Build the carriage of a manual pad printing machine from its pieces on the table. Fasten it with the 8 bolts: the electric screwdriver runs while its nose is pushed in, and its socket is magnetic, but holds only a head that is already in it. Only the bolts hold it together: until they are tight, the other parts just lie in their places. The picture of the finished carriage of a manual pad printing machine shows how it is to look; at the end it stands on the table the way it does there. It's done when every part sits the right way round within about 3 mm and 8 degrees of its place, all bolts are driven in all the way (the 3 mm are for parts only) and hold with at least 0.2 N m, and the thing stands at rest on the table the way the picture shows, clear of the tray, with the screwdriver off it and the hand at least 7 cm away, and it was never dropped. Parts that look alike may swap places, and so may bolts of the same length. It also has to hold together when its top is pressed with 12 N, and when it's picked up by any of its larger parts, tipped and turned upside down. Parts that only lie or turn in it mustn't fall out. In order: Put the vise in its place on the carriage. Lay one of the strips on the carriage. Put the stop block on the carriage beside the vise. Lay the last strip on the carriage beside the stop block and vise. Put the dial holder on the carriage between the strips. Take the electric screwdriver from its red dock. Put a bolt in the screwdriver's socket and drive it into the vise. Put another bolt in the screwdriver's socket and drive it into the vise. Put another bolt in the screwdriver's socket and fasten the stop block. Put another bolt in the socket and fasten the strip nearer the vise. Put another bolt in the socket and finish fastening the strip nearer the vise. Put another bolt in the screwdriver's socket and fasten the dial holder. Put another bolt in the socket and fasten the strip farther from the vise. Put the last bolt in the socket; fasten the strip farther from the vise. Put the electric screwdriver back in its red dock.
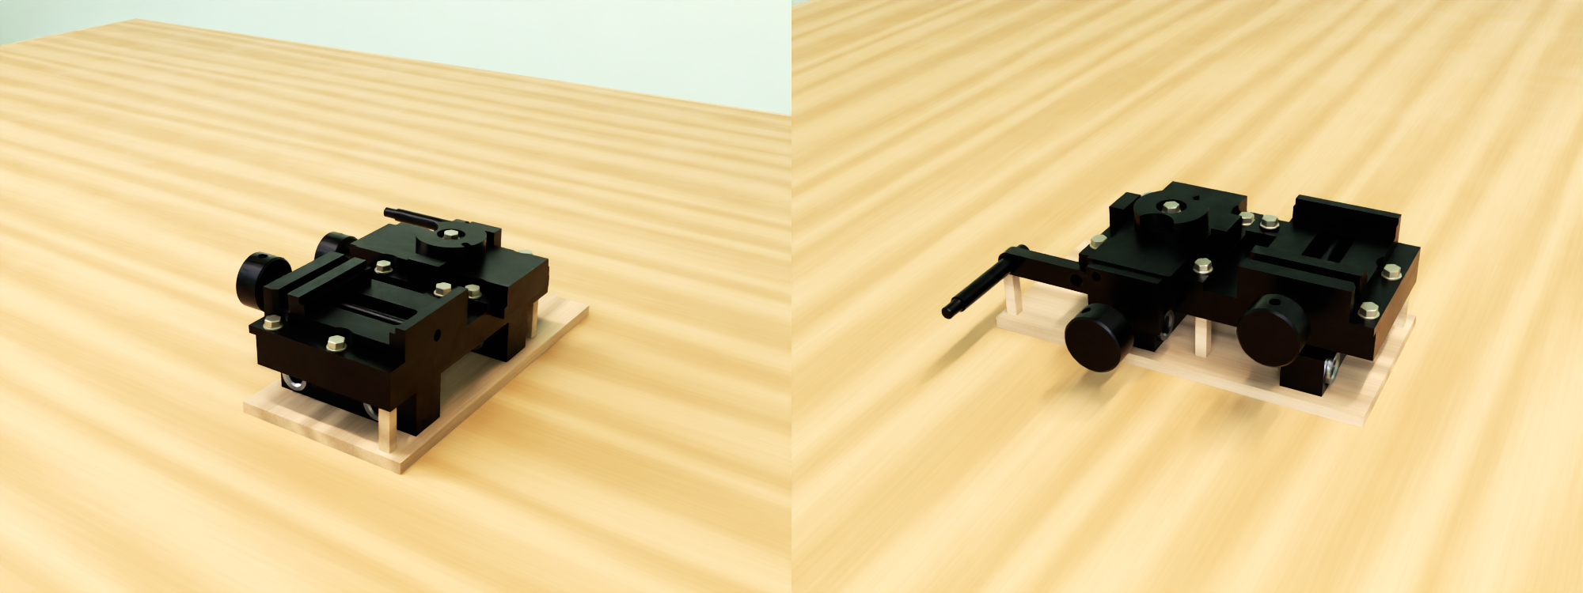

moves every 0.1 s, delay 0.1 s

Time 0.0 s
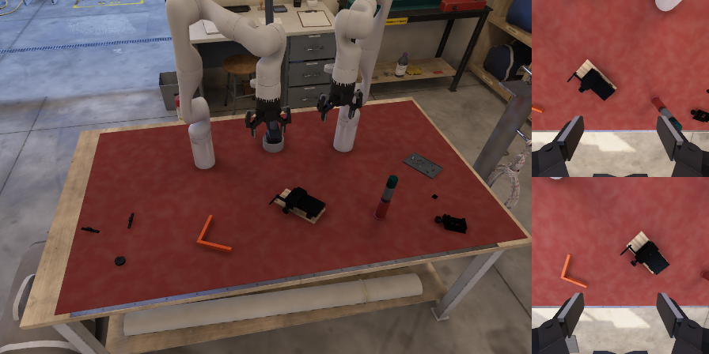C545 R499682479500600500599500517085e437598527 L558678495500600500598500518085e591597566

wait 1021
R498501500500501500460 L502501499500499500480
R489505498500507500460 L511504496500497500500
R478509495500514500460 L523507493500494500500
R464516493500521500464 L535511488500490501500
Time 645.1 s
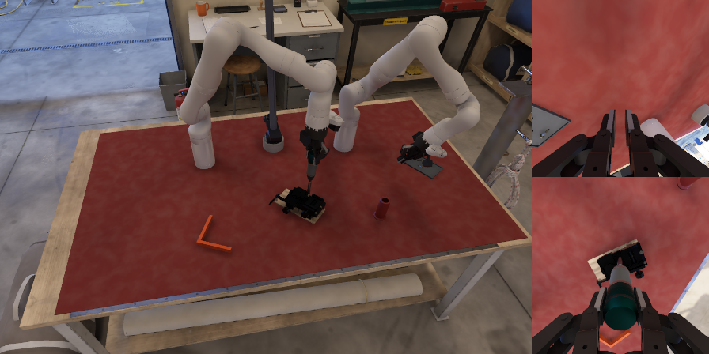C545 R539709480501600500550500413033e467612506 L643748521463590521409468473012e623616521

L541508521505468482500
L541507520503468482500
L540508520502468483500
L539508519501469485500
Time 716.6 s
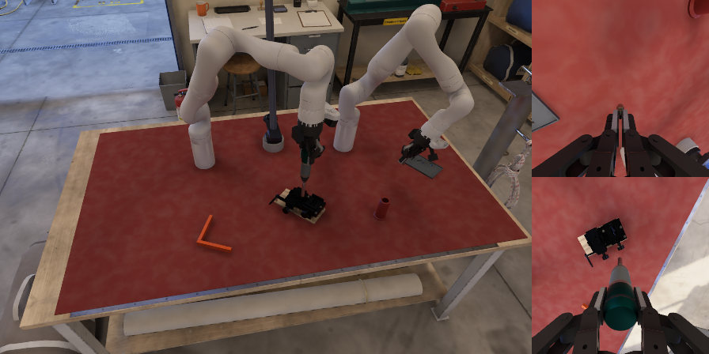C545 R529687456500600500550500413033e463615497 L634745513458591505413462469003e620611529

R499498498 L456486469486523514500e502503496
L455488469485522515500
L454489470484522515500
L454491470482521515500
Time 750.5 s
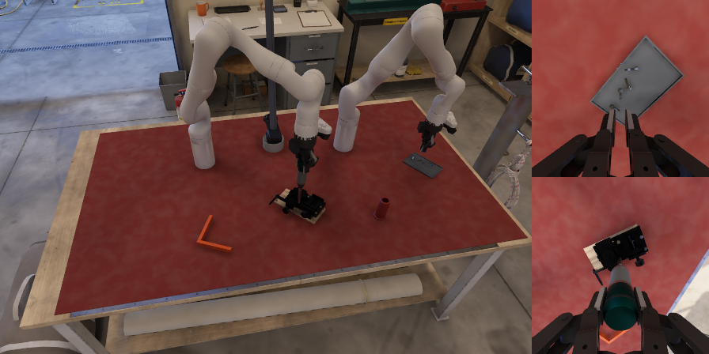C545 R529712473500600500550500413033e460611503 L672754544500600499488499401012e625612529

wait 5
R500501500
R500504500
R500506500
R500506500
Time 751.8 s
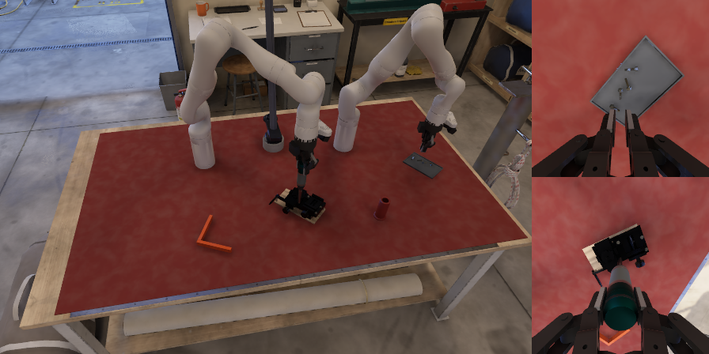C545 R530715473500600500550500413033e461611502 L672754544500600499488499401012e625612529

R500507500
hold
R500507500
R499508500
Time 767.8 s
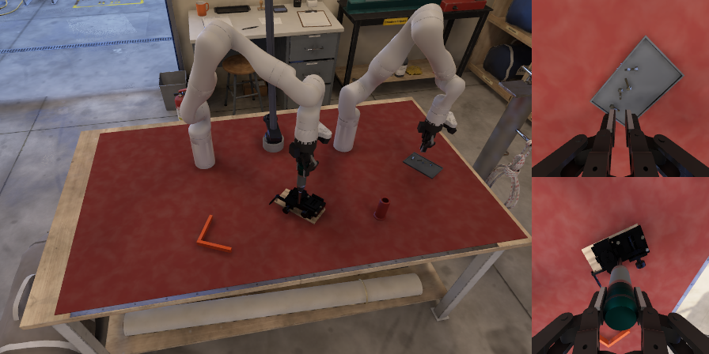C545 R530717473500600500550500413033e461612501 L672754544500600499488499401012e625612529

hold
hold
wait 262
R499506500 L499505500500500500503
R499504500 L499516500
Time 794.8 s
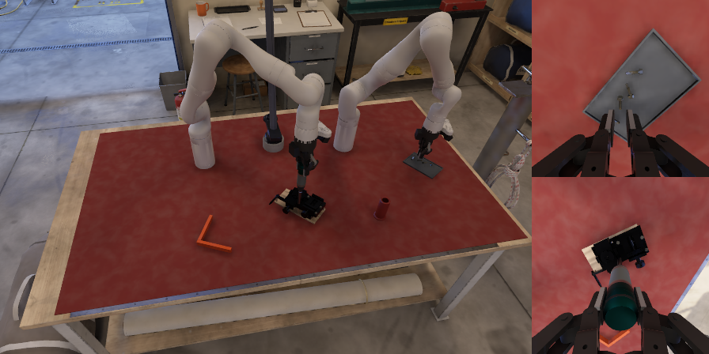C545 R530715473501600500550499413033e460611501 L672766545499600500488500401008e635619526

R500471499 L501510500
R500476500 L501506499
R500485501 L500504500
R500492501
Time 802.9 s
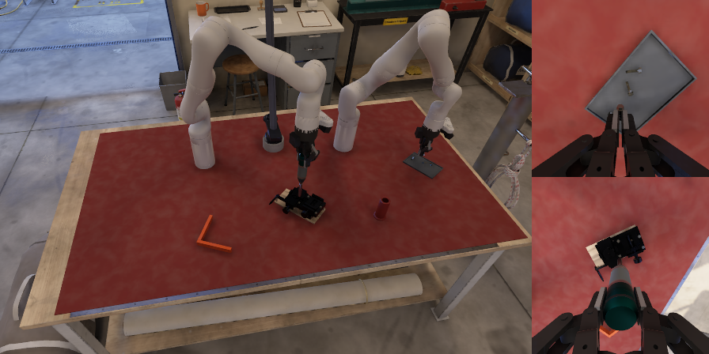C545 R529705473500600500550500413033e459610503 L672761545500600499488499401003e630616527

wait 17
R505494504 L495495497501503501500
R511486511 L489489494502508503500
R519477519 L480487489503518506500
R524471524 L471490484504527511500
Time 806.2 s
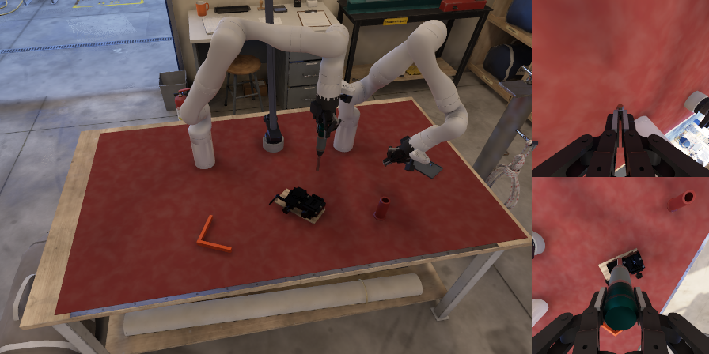C545 R546687489500600500550500413033e470613509 L619750516449580531417445505003e623620515

L463494480488525523500
L463494481487524524500
L463494480486522525500
L463494479485521525500
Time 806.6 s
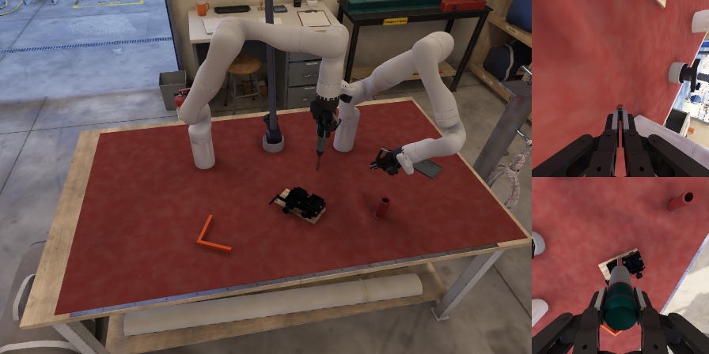C545 R546687489501600500550500413033e470612509 L604747508436567538448426543003e629626511

L462494479484520525500e514522484
L463494479483519526500
L463495479482517526500
L464496480482516526500
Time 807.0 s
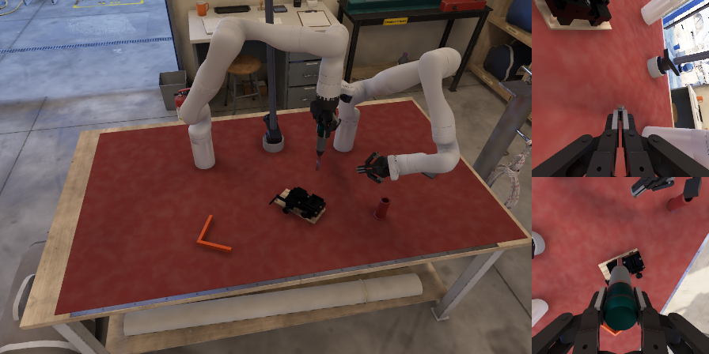C545 R546687489501600500550500413033e470612509 L588744499426551544493429570003e635636504

L463495479481514527500
L463494479480513527500
L463493479480511527500
L462493479480510527500e510536482
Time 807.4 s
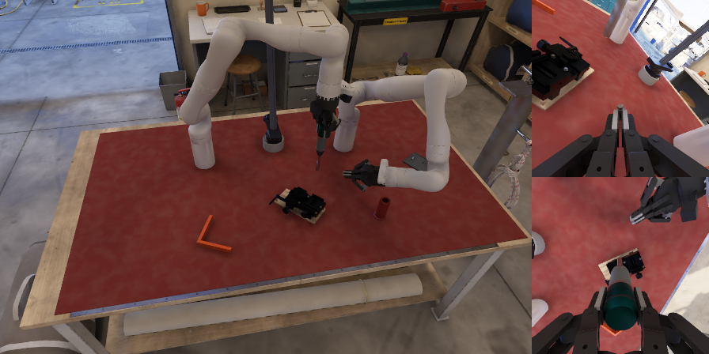C545 R546687489501600500550500413033e470612509 L572741491419533548532457584003e641649497

L461493481480509527500
L460494484480507527500
L464496491485504520500
L470498501492501511500
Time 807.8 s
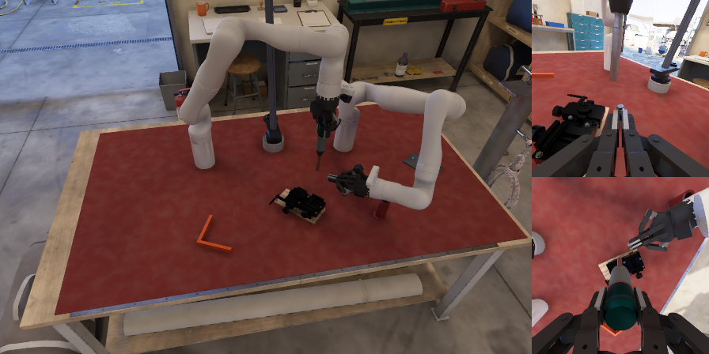C545 R546687489501600500550500413033e470613509 L556738485415516551551495586003e643665489

L478499507
L484500509e494495498
L491500506
hold
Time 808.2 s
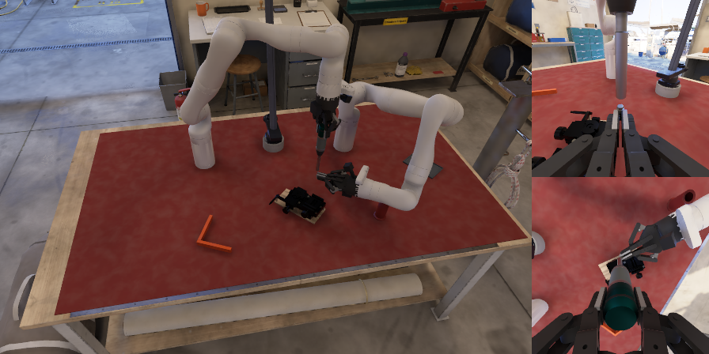C545 R546687489500600500550500413033e470613508 L548738487415514550550499586003e641664488

L501500500
hold
L500500500
hold
hold
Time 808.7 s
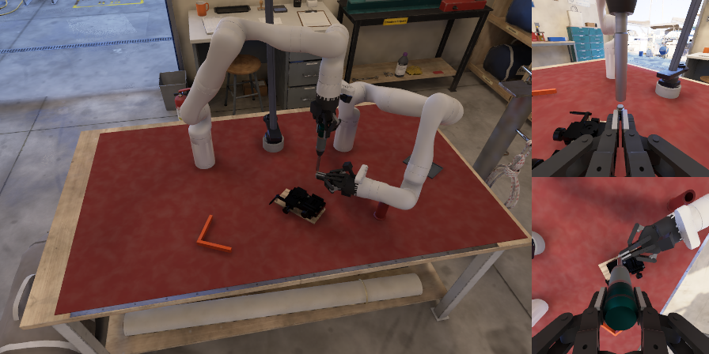C545 R546687489501600500550500413033e470613508 L548738488414514550550499587003e641664489

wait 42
R500500500
R501503500
R501504500
R500503500
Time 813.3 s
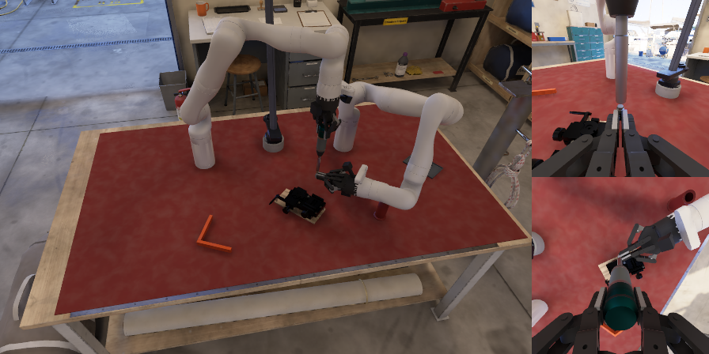C545 R546688489500600500550500413033e471613508 L548738488414514550550499587003e641664489

R500502500
R500502500
R500502500
R500502499
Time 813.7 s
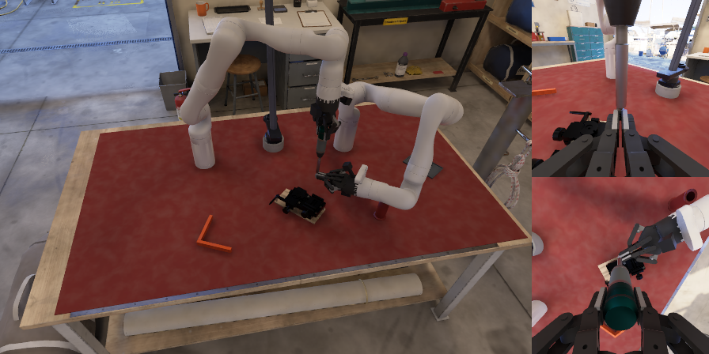C545 R546689489501600500550500413033e470613508 L548738488414515550550499587003e641664489

R500504500
R500507500
R499507500
R499505500
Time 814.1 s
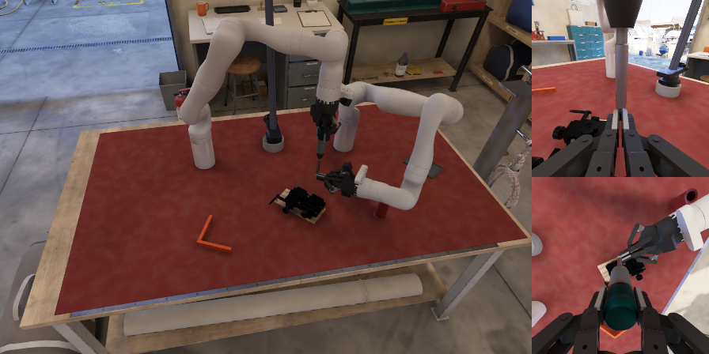C545 R546690489501600500550499413033e470612508 L548739488415515550550499587003e641664488

hold
hold
hold
hold
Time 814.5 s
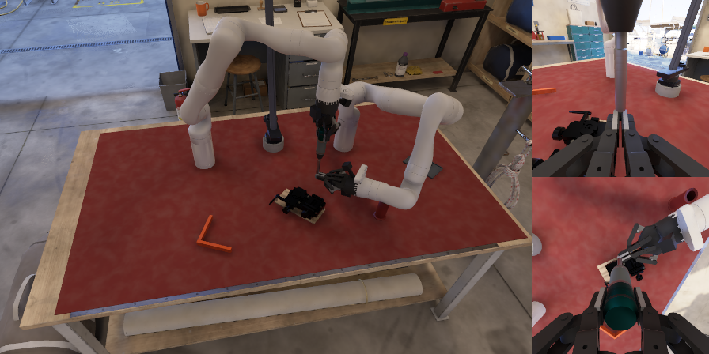C545 R546691489501600500550499413033e470612508 L548738488415515550550499586003e641664489

hold
hold
hold
hold
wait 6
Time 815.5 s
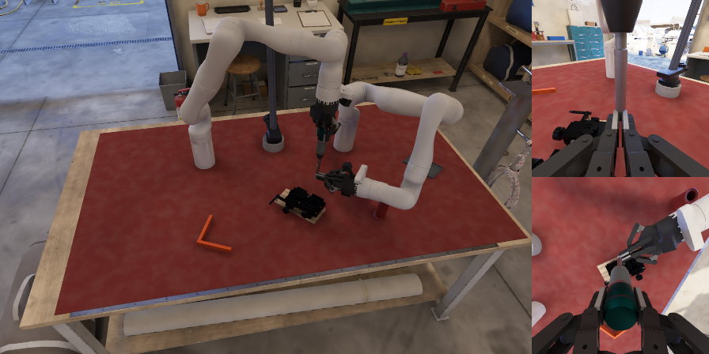C545 R546691489501600500550499413033e470612508 L548738488415515550550499586003e641664489

hold
hold
hold
hold
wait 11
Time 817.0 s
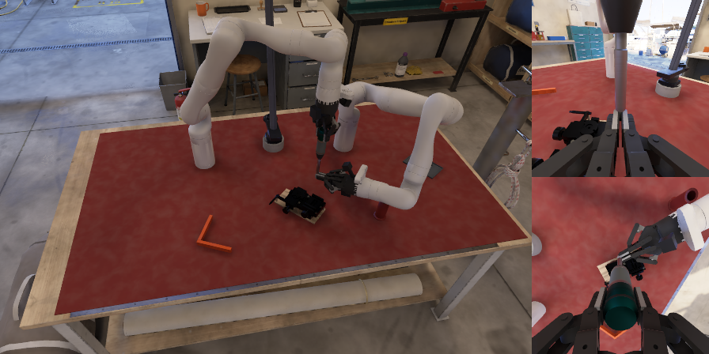C545 R546691489501600500550499413033e470612508 L548738488415515550550499587003e641664489

hold
hold
hold
hold
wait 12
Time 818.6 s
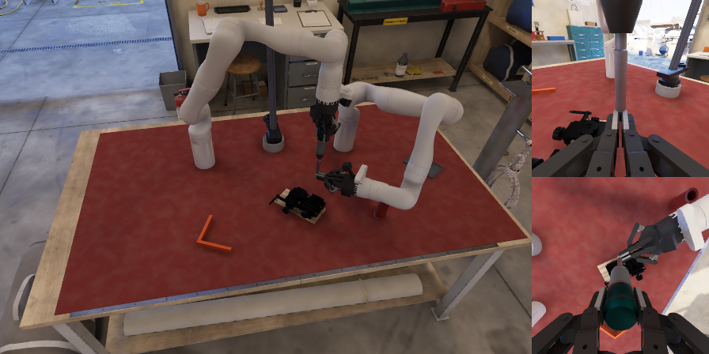C545 R546691489501600500550499413033e470612508 L548738488415515550550499586003e641664489

hold
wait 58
L500499500500500501514
R500502500 L500499500500500501506
R500500501
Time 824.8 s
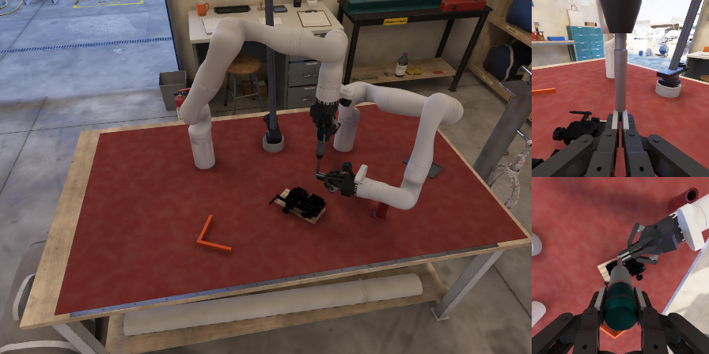C545 R546691489501600500550500413033e470613508 L548738488414514550550500587021e641664489

hold
R501497501 L501501500
L503502498
R500498500501500499500 L507501496
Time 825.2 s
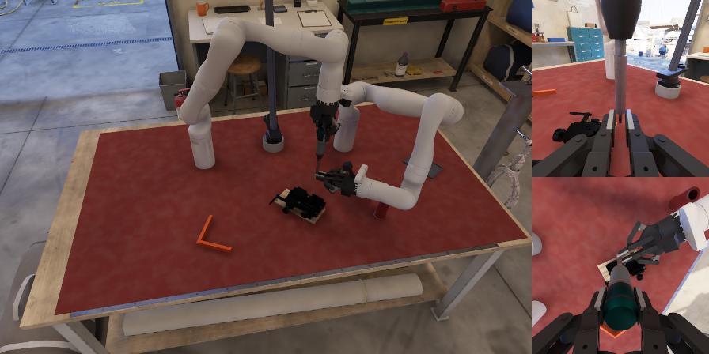C545 R546691489500600499550499413033e470613508 L549738487414514550550500586012e641664489

L515501492
R499500500 L524501489500500499500
R494508495 L536502494500500495500
R488517490 L547501502500499490500
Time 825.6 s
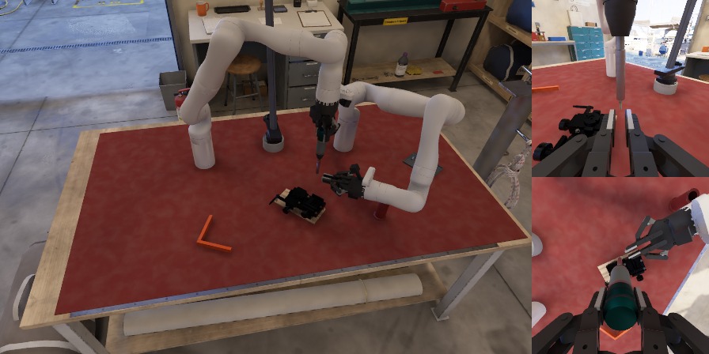C545 R546692488501600500550500413033e469612508 L558739484415517550550498586012e644664491

R481526487 L552502512499498485500
R479530487 L551505520499498483500e504460527
R485528491 L549506524499498481500
R493522496 L549507526499497480500
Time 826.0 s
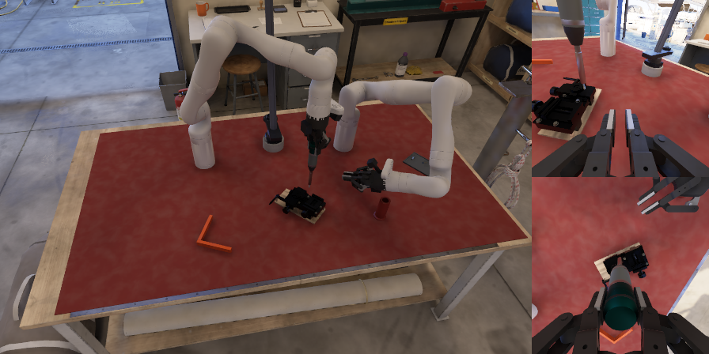C545 R538705483501600500550500413033e464611506 L580741491419537546545488588012e648649502

R498514500 L549507527499497480500
R499508500 L549508527499497481500
R500503500 L549507526498496481500
R499503500 L549507526497495480500
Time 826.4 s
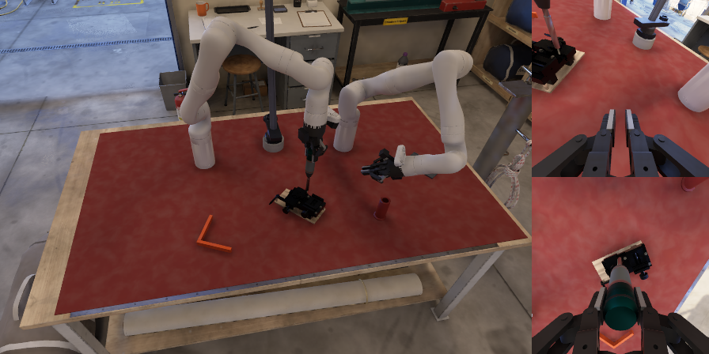C545 R538709483501600500550500413033e464611505 L601744502430559540535479591012e647634516

L550508525497495480500
R499501500 L551508525497494481500e488473527
L551507526497494482500
L551506527497493482500
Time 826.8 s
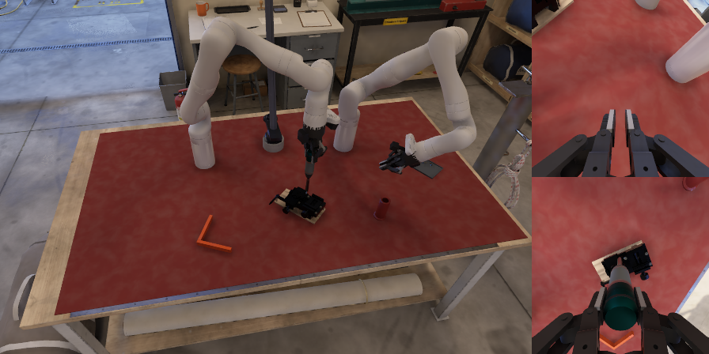C545 R537710483501600500550500413033e464611505 L623747513445578531520476595012e643622529

L550506527496493481500
L550506526495493481500
L549505526495493482500
L549505526495492483500
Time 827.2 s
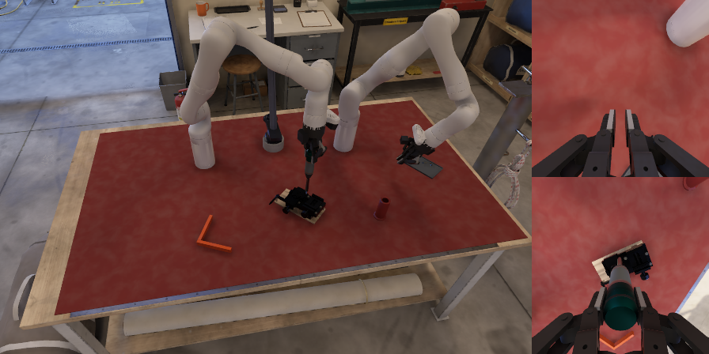C545 R537710483501600500550500413033e464611505 L644750524464591521503479598012e639614541

L549505526494491483500
L549506525494491483500
L550506525493492483500
L549505523493492483500
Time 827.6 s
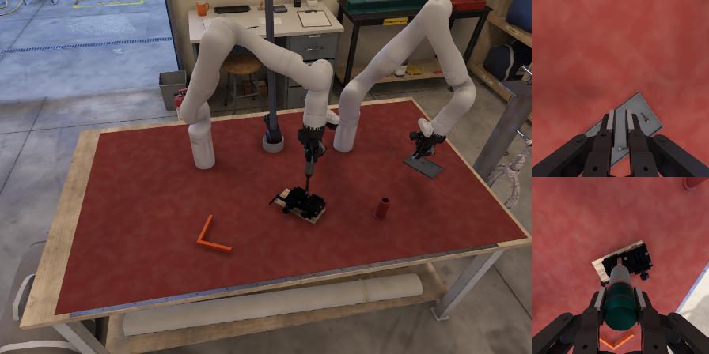C545 R537710483501600500550500413033e464611505 L665753534485599509487489599012e637610551

L541504521494492486500
L531502515495494490500e499498512
L517501509497497494500
hold
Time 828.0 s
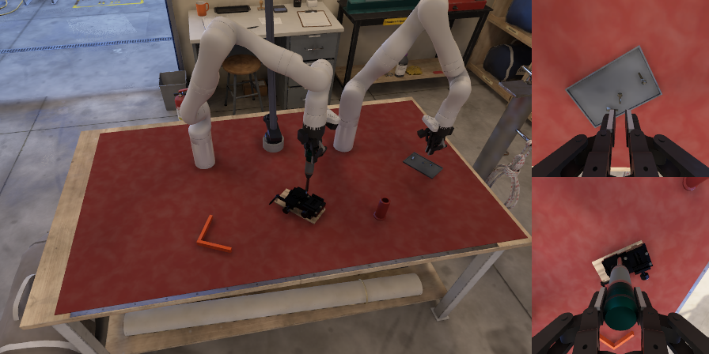C545 R537710483501600500550500413033e464611505 L679754541500600501478499597012e637609557

L500501500
hold
hold
hold
hold
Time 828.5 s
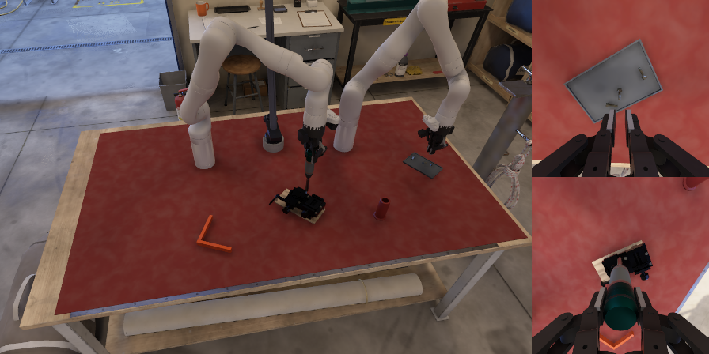C545 R537710483501600500550500413033e464611505 L679755541500600501477499597012e637609557

hold
hold
hold
hold
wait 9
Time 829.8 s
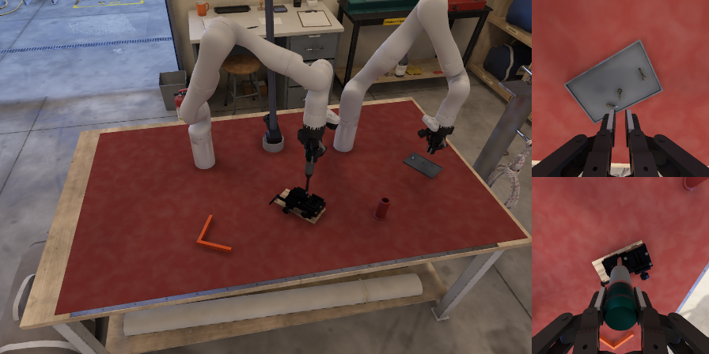C545 R537710483501600500550500413033e464611505 L679755541500600501477499597012e637609557

hold
hold
hold
hold
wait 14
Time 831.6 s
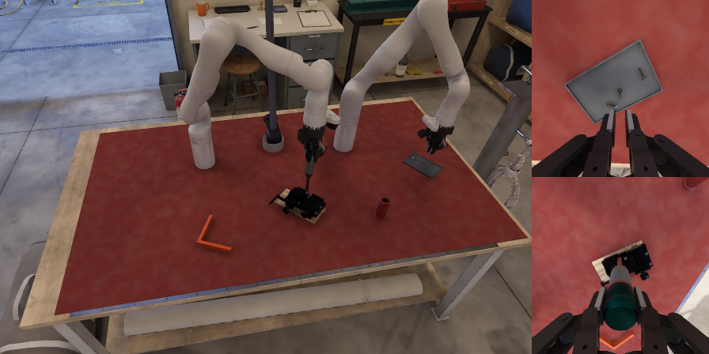C545 R537710483501600500550500413033e464611505 L679755541500600501477499597012e637609557

hold
hold
hold
hold
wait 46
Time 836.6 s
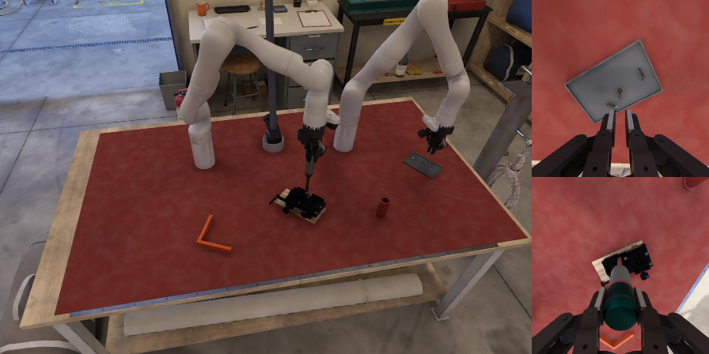C545 R537710483501600500550500413033e464611505 L679755541500600501477499597012e637609557

hold
hold
hold
hold
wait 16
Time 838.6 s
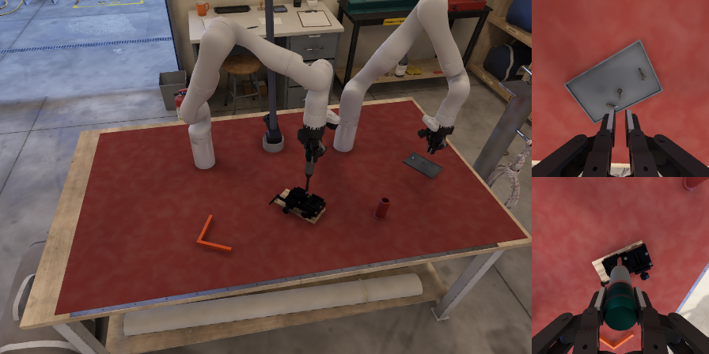C545 R537710483501600500550500413033e464611505 L679755541500600501477499597012e637609557

hold
hold
hold
hold
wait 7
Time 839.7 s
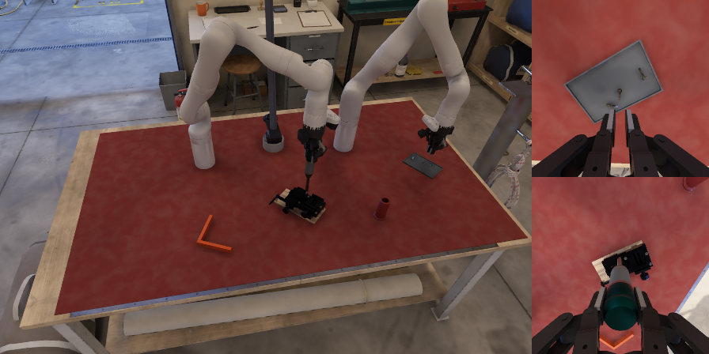C545 R537710483501600500550500413033e464611505 L679755541500600501477499597012e637609557

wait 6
R500500499
R500500498
hold
R499500499
R499501500
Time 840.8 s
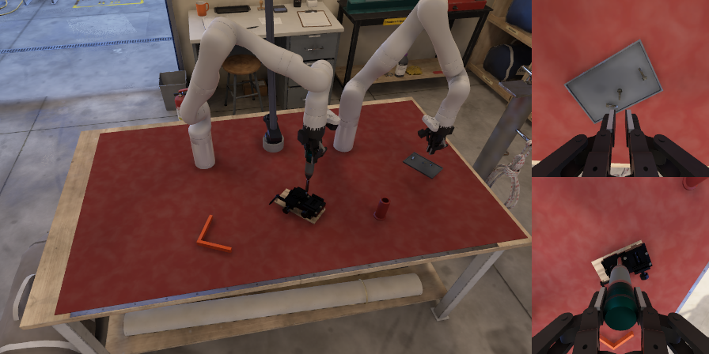C545 R537711483501600500550500413033e464611505 L679755541500600501478499597012e637609557

R500502500
R501502500
R500502500
hold
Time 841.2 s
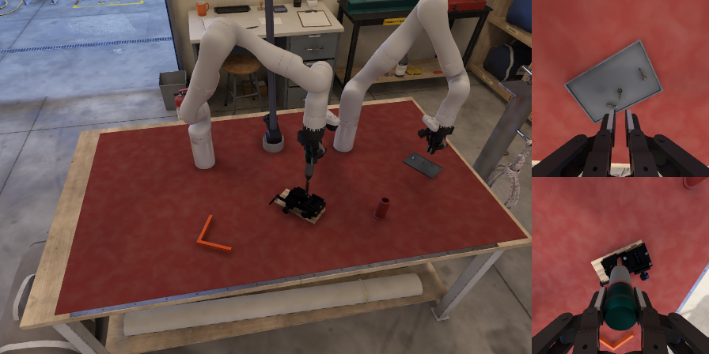C545 R537712483501600500550500413033e464612504 L679755541500600501478499597012e637609557

R500500500
hold
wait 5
R500500500
R500503500
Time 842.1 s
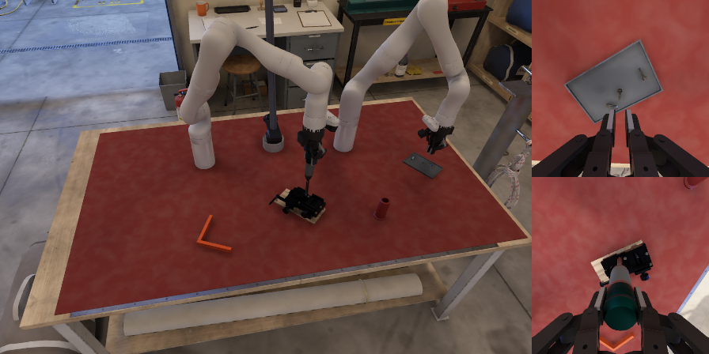C545 R537712483501600500550500413033e464612504 L679755541500600501478499597012e637609557

R500506500
R500507500
R500506500
R500506500
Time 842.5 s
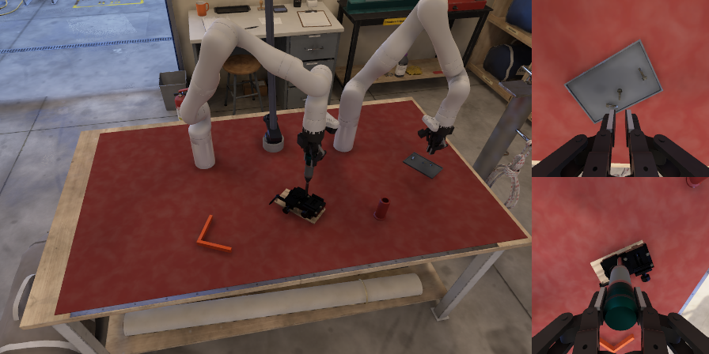C545 R537714483501600500550500413033e465612504 L679755541500600501478499597012e637609557

R500507500
R500507500
hold
R500506500
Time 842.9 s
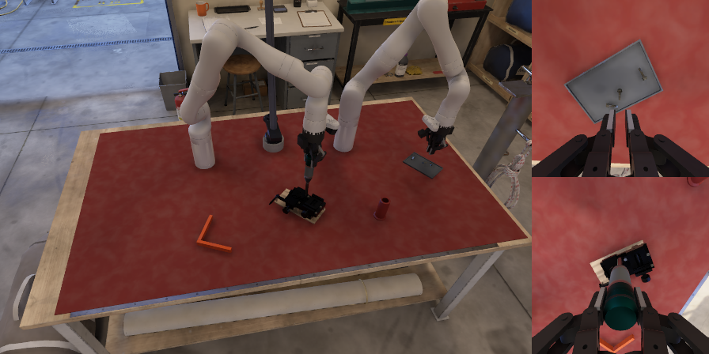C545 R537715483500600500550500413033e465612504 L679755541500600501478499597012e637609557

R500507500
hold
R500507500
hold
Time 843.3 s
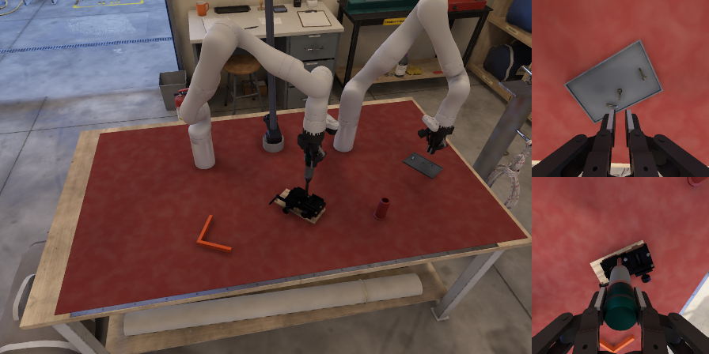C545 R537715483500600500550500413033e465612504 L679755541500600501478499597012e637609557

R500508500
hold
hold
hold
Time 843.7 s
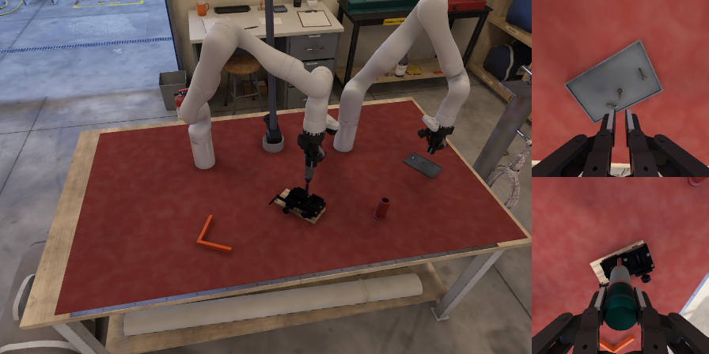C545 R537716483500600500550500413033e465612504 L679755541500600501478499597012e637609557

hold
hold
R499508500
hold
